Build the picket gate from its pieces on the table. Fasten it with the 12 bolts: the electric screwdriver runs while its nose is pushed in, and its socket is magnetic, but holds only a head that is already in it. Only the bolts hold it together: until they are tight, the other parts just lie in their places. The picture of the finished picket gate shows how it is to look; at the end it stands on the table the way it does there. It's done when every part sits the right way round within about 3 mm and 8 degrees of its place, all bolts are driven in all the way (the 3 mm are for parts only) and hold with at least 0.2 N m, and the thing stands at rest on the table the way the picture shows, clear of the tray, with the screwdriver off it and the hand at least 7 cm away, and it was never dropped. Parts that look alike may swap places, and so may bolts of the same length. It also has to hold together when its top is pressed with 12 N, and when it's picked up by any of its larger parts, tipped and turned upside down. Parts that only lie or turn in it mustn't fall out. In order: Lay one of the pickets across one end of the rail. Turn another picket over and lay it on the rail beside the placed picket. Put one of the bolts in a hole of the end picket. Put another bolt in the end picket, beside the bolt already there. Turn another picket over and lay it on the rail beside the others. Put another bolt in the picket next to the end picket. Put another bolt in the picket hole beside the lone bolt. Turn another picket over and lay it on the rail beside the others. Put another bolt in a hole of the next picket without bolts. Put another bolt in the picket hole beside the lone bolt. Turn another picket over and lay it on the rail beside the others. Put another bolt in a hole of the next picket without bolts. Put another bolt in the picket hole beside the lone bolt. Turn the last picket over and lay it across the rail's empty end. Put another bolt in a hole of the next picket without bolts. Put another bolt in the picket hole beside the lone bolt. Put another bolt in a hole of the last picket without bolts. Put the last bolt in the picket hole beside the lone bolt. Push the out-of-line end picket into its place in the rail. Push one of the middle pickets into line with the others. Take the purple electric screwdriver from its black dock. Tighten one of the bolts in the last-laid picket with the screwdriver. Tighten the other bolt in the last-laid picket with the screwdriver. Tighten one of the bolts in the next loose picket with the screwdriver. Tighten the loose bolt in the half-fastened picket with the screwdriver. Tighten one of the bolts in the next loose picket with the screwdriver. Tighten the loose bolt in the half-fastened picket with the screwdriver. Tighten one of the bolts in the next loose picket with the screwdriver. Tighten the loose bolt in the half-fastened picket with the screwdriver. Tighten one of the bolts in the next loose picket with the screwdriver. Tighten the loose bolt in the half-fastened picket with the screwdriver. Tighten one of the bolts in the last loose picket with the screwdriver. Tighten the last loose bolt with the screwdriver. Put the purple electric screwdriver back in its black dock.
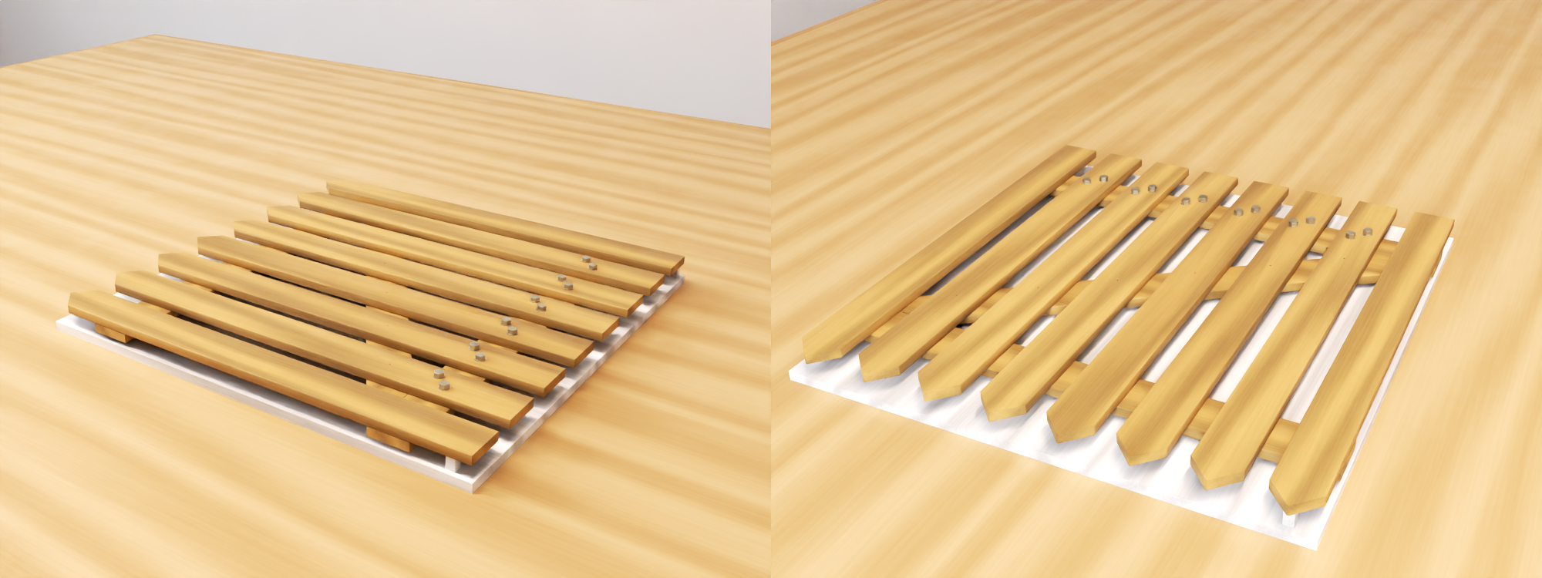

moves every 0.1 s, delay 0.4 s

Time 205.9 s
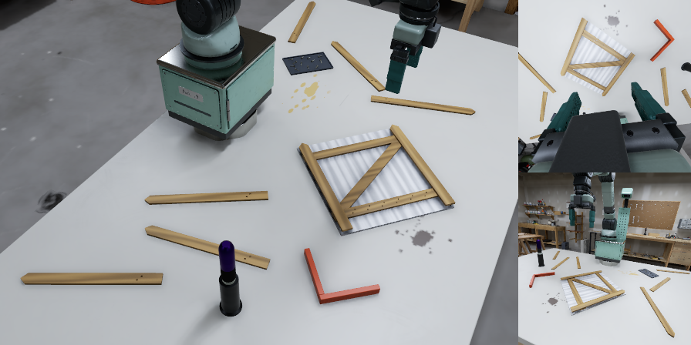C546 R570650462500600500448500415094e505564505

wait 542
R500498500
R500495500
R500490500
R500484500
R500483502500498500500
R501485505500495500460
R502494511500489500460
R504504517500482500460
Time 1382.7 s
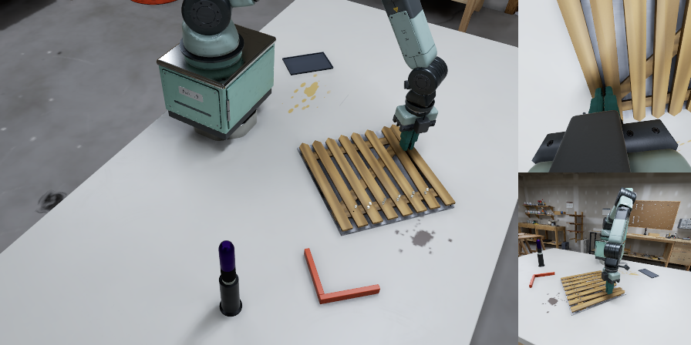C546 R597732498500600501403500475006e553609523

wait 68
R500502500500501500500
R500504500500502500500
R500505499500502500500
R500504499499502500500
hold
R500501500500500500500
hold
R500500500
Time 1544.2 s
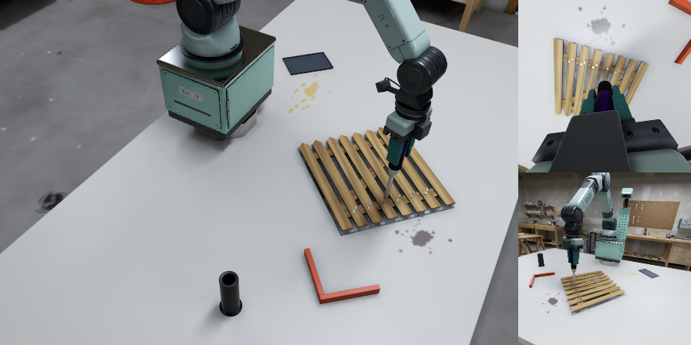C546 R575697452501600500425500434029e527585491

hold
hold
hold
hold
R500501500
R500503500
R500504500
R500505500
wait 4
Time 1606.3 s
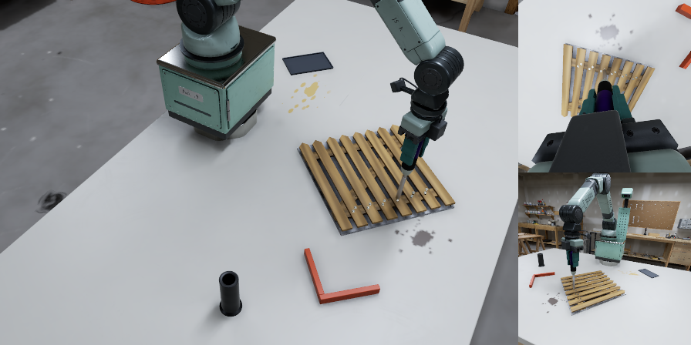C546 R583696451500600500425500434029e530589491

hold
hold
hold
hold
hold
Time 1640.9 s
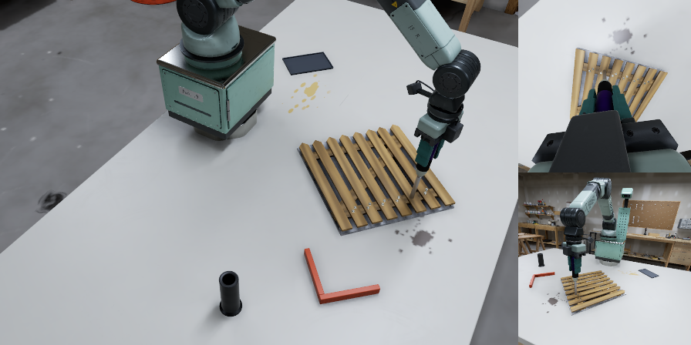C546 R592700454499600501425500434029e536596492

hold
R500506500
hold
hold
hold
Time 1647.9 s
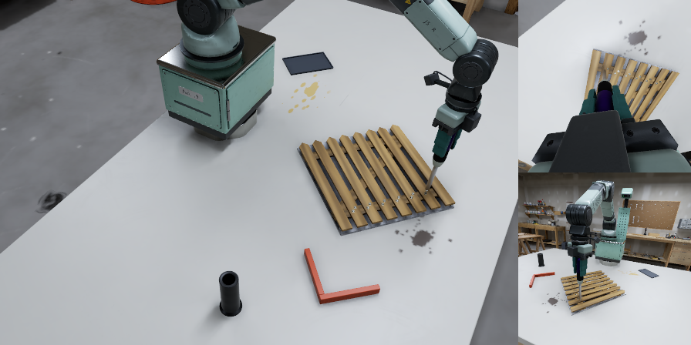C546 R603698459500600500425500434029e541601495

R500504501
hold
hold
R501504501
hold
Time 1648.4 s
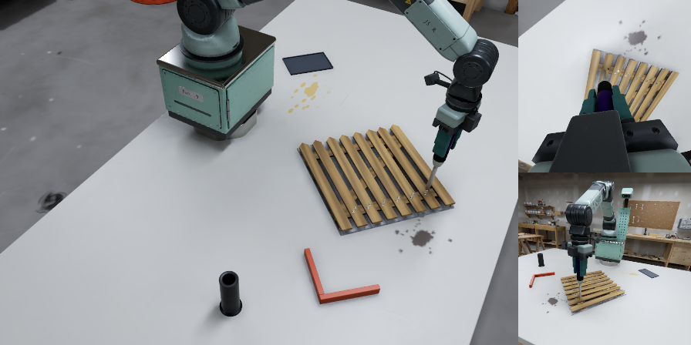C546 R603698459500600500425500434029e541601495

hold
hold
R500505501
hold
R500504501
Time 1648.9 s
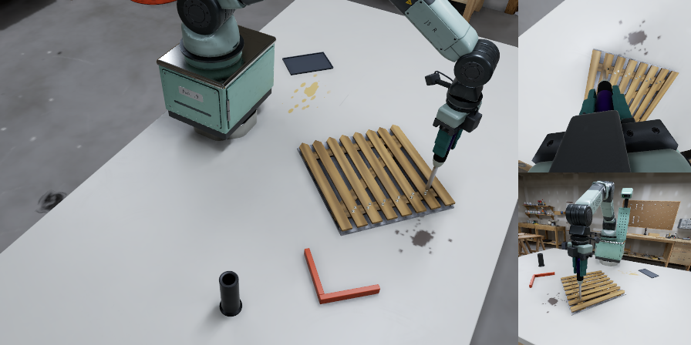C546 R603698459499600500425499434029e541601495

hold
hold
hold
hold
hold
hold
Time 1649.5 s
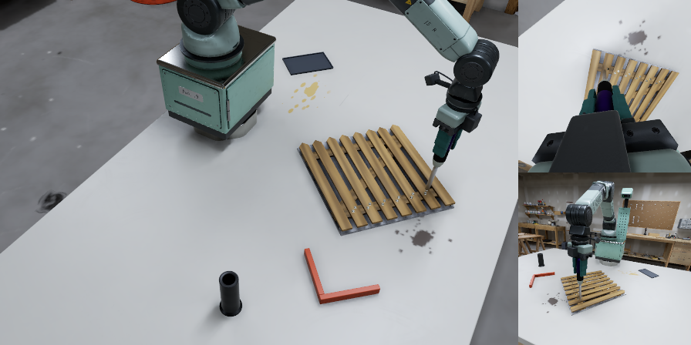C546 R603698459499600500425499434029e541601495

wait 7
R500503501
R500502501
R500501501
hold
R501502501
R501502501
R501501501
hold
R501501502
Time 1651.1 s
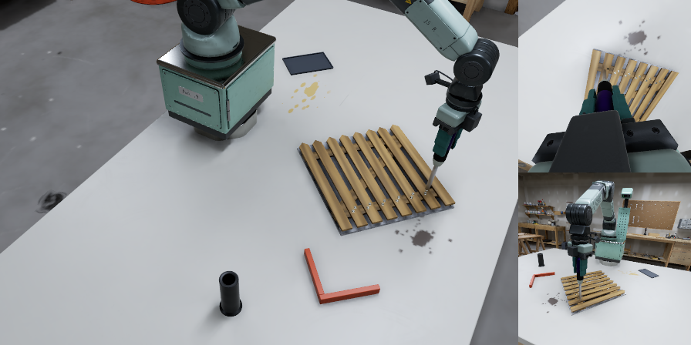C546 R603697459499600500425499434029e541601495

R502501502
hold
hold
hold
hold
hold
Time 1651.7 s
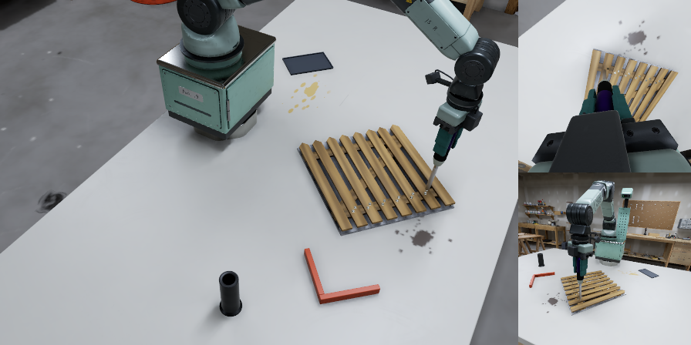C546 R603697460499600500425499434029e541601496

hold
hold
hold
hold
R500502501
R500503501
hold
R501503501
R501504501
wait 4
R500504501
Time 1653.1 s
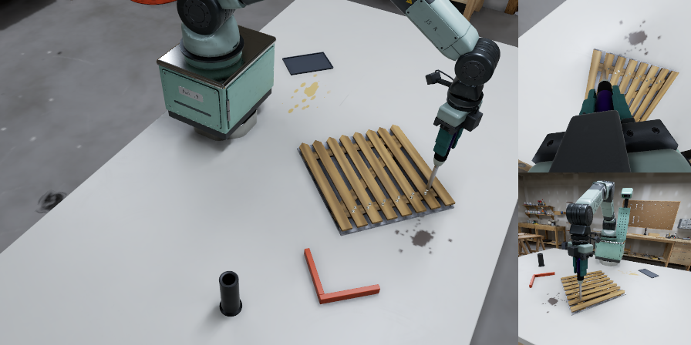C546 R603697460499600500425499434029e541601496

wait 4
R500504501
hold
hold
R501504501
hold
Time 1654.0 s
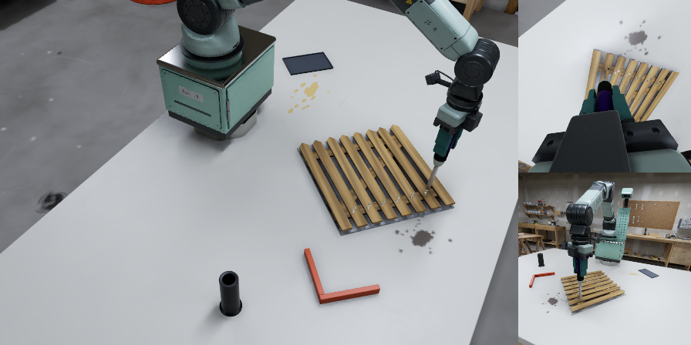C546 R603698459499600500425499434029e541601496

hold
hold
R500505501
hold
hold
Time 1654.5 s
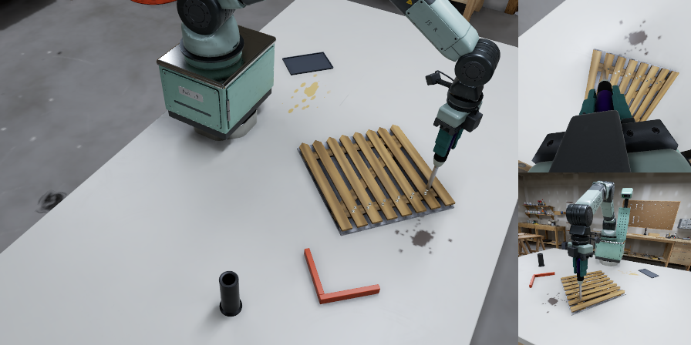C546 R603698459499600500425499434029e541601495

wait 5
R501502501
R501500501
hold
R501501501
R501493501
R501486500
R501488496
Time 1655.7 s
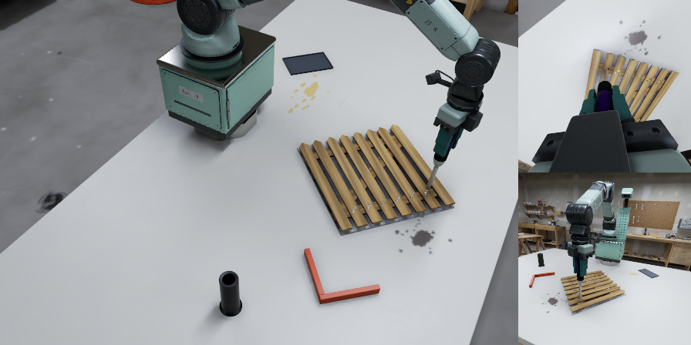C546 R603697459499600500425499434029e541601495

R502495494501500499500
R502503494
R502505496
R501505498
R501504499
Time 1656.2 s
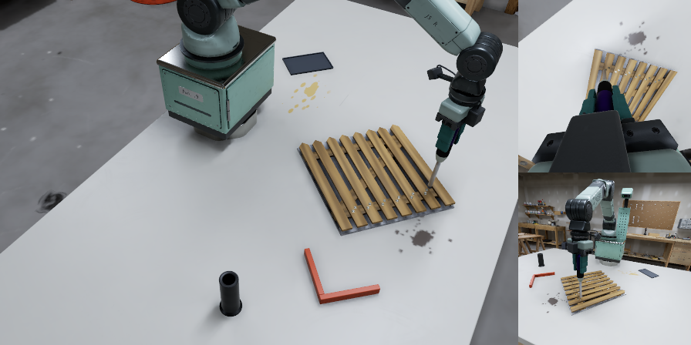C546 R604693459500600501425501434029e540600495

R500502500
hold
hold
hold
hold
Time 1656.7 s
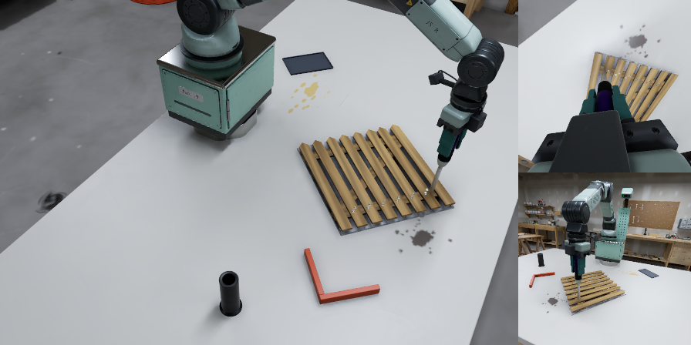C546 R605696457501600501425501434029e541602494

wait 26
R499500501
R498500502
R497500504
R496500504500500501500
R496500503
hold
hold
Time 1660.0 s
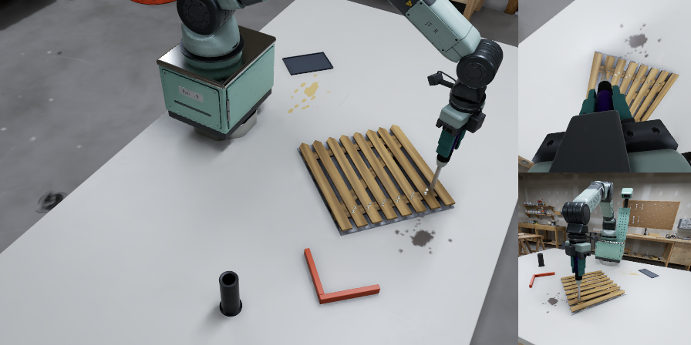C546 R604696458501600501425501434029e541601494

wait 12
R500500500
R500502500
R500504500
R500505500
R500505501
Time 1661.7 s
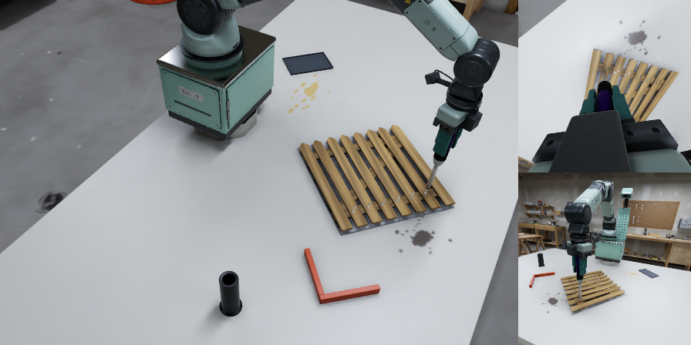C546 R603697459500600501425501434029e540600495

hold
hold
hold
R500504500
hold
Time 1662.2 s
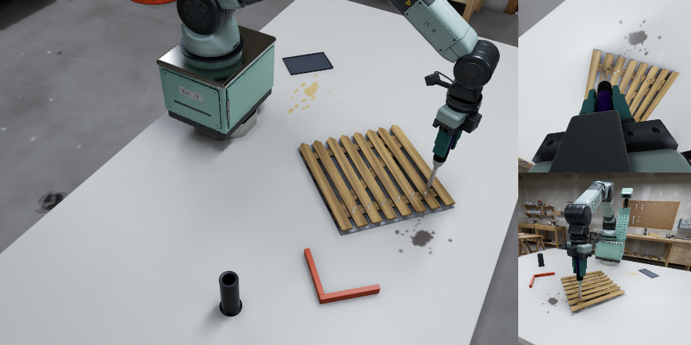C546 R603697459500600501425500434029e541601495

R501504501
hold
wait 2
R500505501
hold
R500504501
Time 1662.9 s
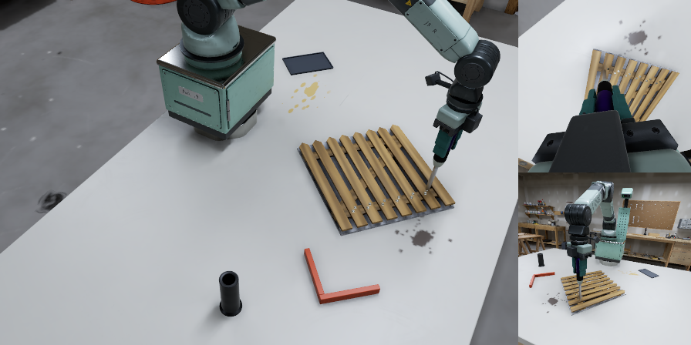C546 R603698459499600501425500434029e541601495

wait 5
R501505501
hold
R500504501
hold
hold
hold
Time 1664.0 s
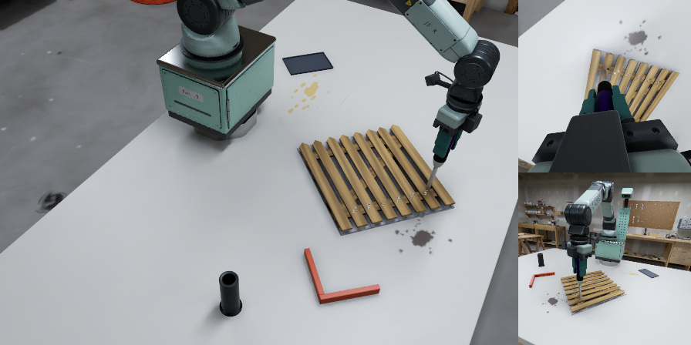C546 R603698459499600501425500434029e541602495

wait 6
R501502501
hold
R500502501
R500502501
R501501501
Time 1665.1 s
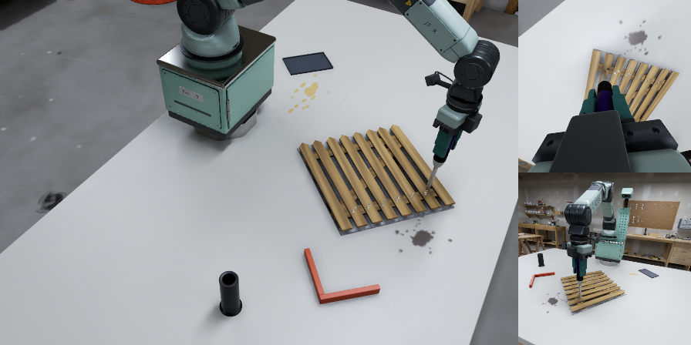C546 R603698459499600501425500434029e541601495

hold
hold
R501501501
hold
R501501502
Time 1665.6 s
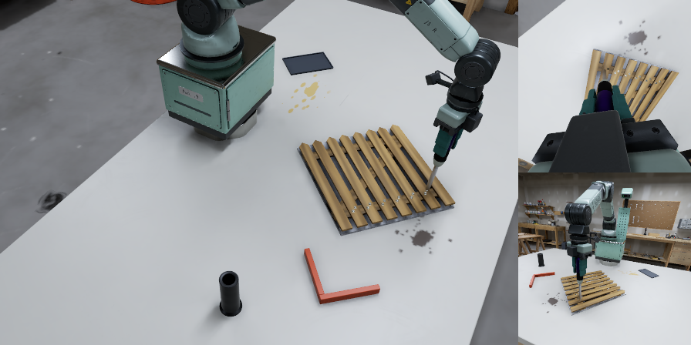C546 R603697459499600501425500434029e541601495

R501501501
R501501501
hold
hold
hold
